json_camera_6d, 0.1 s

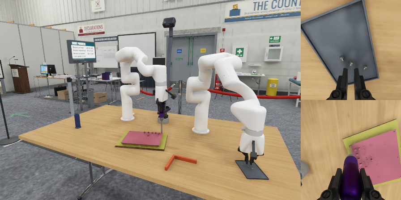R 76 50 1228, 3 97 23, -51 21 -83, 31. L 499 298 910, 4 95 32, -92 -9 38, 11. Camera 547, -1 -97 -23
{"right": {"position": [0.076, 0.050, 1.228], "rotation": [0.857, 0.089, -0.508, -0.514, 0.212, -0.831], "gripper": 0.031}, "left": {"position": [0.499, 0.298, 0.910], "rotation": [-0.387, 0.313, -0.868, -0.921, -0.086, 0.380], "gripper": 0.011}}

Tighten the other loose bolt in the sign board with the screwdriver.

{"right": {"position": [0.075, 0.054, 1.230], "rotation": [0.857, 0.093, -0.507, -0.515, 0.212, -0.831], "gripper": 0.000}, "left": {"position": [0.499, 0.298, 0.910], "rotation": [-0.387, 0.312, -0.868, -0.921, -0.086, 0.380], "gripper": 0.011}}
